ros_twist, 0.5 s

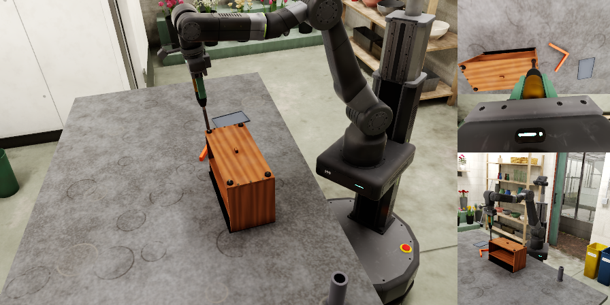R 493 -354 335, -6 2 -100, -52 -85 1, 32. Base. Camera 1167 478 867, -55 -60 -59, -69 72 -8

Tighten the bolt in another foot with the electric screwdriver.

twist: {linear: {x: 0.004, y: -0.003, z: -0.001}, angular: {x: 0.01, y: 0.03, z: 0.00}}
gripper: {position: 0.000}
cmd_vel: {linear: {x: 0.000, y: 0.000}, angular: {z: 0.000}}
